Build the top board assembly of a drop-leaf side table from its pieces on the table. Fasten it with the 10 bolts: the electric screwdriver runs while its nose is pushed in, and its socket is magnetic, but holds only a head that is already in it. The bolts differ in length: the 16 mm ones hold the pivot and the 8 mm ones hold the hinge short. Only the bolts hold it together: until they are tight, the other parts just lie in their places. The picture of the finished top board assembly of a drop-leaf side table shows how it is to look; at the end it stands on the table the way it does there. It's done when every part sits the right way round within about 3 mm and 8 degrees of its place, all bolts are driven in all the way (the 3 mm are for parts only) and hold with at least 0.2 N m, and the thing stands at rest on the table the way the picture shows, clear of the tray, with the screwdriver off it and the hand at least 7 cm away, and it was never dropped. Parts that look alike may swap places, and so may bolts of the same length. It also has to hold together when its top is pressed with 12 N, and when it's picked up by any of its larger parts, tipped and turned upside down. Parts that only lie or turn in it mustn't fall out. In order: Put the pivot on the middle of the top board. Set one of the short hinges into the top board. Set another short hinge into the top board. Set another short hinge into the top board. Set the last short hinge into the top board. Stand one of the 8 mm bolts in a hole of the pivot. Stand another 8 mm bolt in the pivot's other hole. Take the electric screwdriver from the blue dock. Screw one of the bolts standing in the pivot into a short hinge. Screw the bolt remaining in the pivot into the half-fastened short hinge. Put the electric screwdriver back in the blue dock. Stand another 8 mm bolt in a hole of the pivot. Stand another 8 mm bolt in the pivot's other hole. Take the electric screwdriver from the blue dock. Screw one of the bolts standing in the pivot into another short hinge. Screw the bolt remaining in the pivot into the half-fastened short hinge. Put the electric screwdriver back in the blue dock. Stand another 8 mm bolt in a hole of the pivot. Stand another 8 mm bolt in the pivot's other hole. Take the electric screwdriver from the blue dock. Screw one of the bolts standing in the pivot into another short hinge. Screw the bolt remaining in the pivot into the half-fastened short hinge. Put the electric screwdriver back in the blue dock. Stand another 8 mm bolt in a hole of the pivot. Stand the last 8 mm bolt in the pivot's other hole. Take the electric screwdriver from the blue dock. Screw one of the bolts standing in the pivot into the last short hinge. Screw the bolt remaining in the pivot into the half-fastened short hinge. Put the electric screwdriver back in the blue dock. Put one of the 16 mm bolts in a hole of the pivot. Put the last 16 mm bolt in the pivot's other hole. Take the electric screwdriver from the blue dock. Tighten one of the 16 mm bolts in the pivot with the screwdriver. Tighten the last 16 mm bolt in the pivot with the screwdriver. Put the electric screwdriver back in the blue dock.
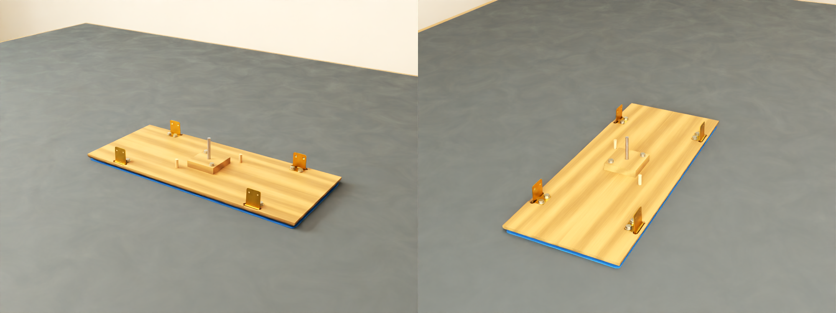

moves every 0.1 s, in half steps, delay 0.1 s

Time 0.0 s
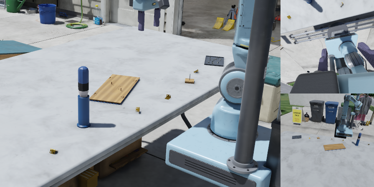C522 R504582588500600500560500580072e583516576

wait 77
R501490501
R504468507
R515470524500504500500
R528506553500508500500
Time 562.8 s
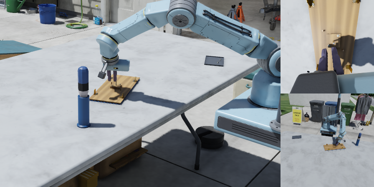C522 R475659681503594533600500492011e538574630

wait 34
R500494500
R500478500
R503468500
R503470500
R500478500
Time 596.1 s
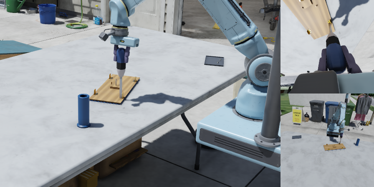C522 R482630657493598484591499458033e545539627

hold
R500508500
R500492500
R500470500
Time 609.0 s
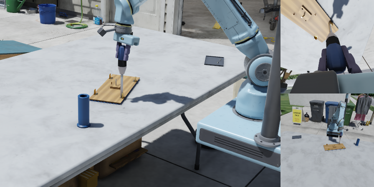C522 R483628661487598487571500430033e547537626

R499500501
hold
R499498499
hold
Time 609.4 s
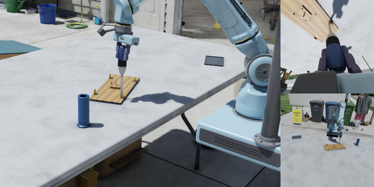C522 R483628661488598487571500430033e547538626

R500500497
hold
R501500499
hold
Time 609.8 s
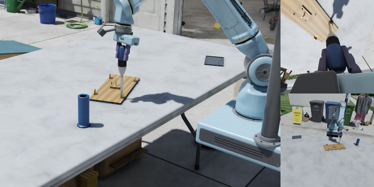C522 R483628661488598488571500430033e547537626

R503500500
R501500501
hold
hold
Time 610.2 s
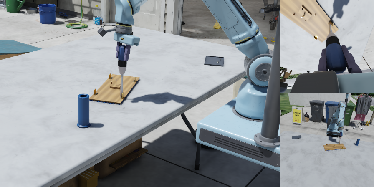C522 R483628661487598488571501430033e547537626

R500500500
hold
hold
R500500500
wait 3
Re503498509
hold
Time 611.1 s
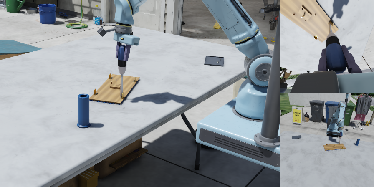C522 R483628661487598487571500430033e547537626

hold
R500504500
R500506500
R500508500
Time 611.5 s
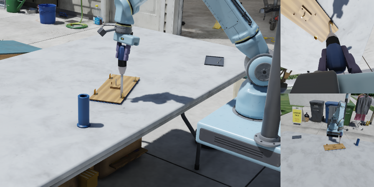C522 R483628661487598487571500430033e548537627

R500508500
R500508500
hold
R500508500
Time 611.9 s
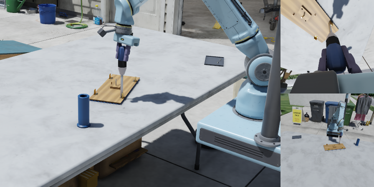C522 R483629661487598487571500430033e547537627

hold
R500508500
hold
R500510500
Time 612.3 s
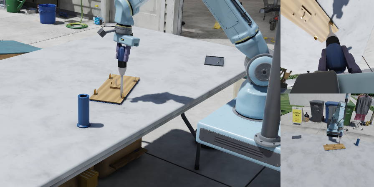C522 R483629661487598487571500430033e547537628

hold
hold
hold
hold
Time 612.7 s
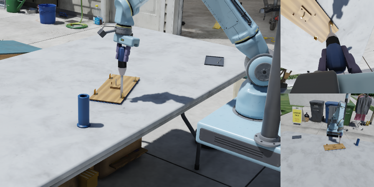C522 R483629661487598487571500430033e547537628

hold
hold
R499510499
hold
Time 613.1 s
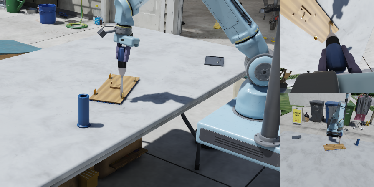C522 R483630661487598487571500430033e547538628

hold
hold
hold
hold
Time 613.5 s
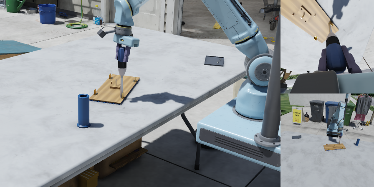C522 R483630661488598487571500430033e547538628

hold
R500508500
hold
R500510500
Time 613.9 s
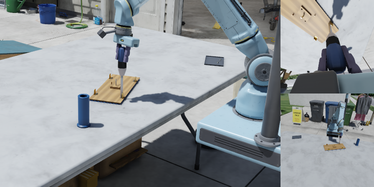C522 R483630661488598487571500430033e547538628

hold
hold
hold
hold
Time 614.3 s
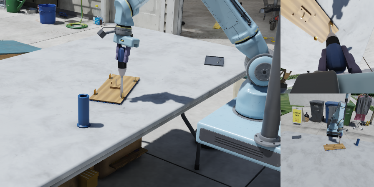C522 R483630661488598487572500430033e547538628

R500508500
hold
hold
hold
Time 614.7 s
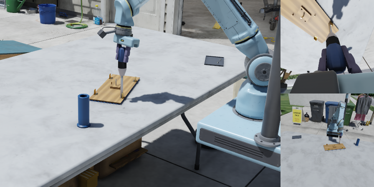C522 R483630661487598487571500430033e547538628

hold
hold
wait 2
R500492500
R499468499
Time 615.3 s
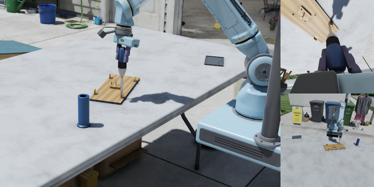C522 R483630661487598487571500430033e547537628

R496442490500494500500
R491420476500486500500
R481432457500478500500
R471450437500472500500
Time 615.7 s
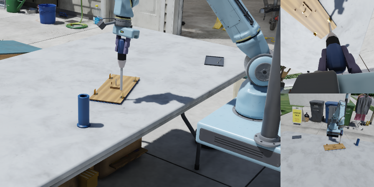C522 R482619659488598487575500433033e551534626

R464466427500468500500
R460470425500466500500
R461476427500464500500
R462478428500464500500
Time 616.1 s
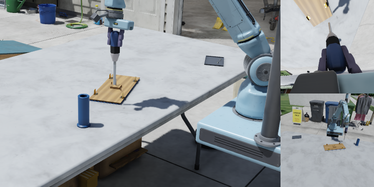C522 R474610642492598484590500456033e550535620

R463476425500462500500
R461474424500462500500
R465472425500462500500
R467472424500462500500
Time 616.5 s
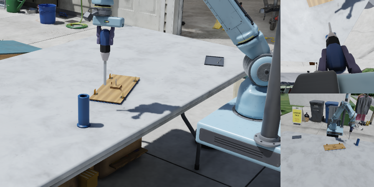C522 R467605627496599483598500479033e546537617

R468476426500462500500
R468478426500462500500
R470478427500466500500
R471478426499468499500
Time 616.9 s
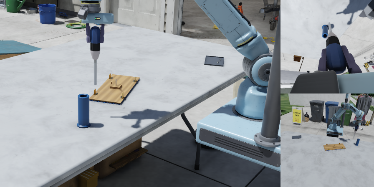C522 R459599609502599483599500512033e538544611

R471490428499470499500
R472510436499474501500
R483538458499482501500
R495566483500490500500
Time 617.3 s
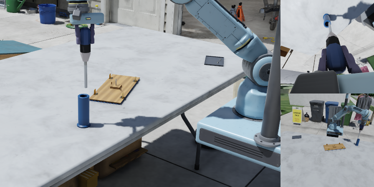C522 R454598596506598483595500531033e532551607

R500578497
R503572500
R503564500
R500554503
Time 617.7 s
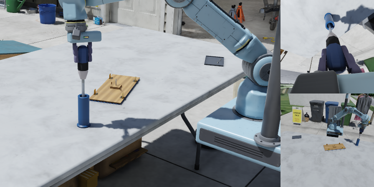C522 R453616593506598484594500535033e530554606

R500542503
R500528503
R501516501
hold
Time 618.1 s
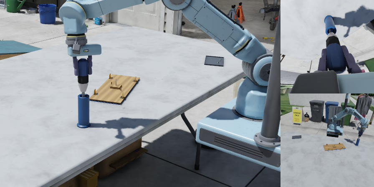C522 R453624593506598484594500535033e529555606

R500498500
hold
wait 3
R500504500
R501508501
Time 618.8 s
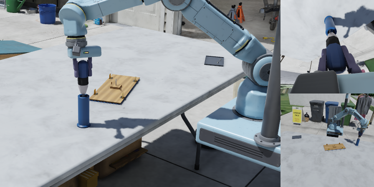C522 R453625593506598484594500535033e529555606

R501512501
R501512501
R500512500
R500512500
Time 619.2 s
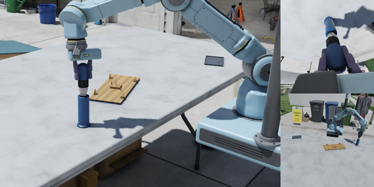C522 R453628594506598484594500535033e528556606

R501510501
R501510501
R501510501
R500514500
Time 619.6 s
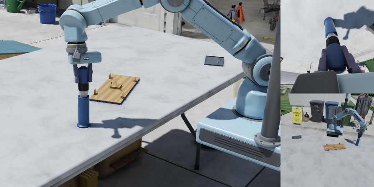C522 R453630594506598483594500535033e528557606

R500498500
hold
hold
hold
hold
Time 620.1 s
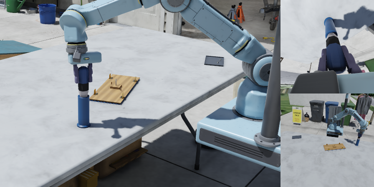C522 R453630594506598484594500535033e528557606

hold
R500500500500500500517
hold
hold
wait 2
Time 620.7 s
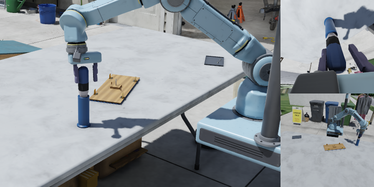C522 R453630594506598484594500535050e528557606

R497502500
R496500498
R496486498
R499470499
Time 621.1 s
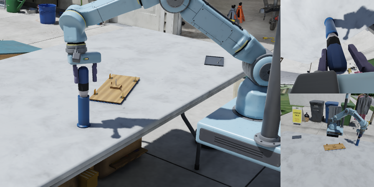C522 R453630593506598484594500535050e528557606

R501450499
R500434497
R499428499
R499432501
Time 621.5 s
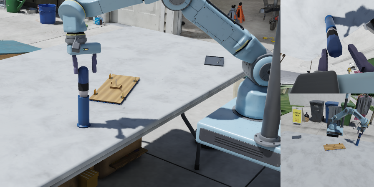C522 R453620593506598484594500535050e529555606

R499458501
R499484501
hold
hold
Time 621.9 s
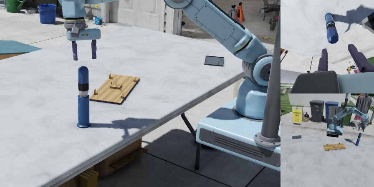C522 R452610593506598484594500535050e530554606

hold
hold
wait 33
B500495500
B500485500
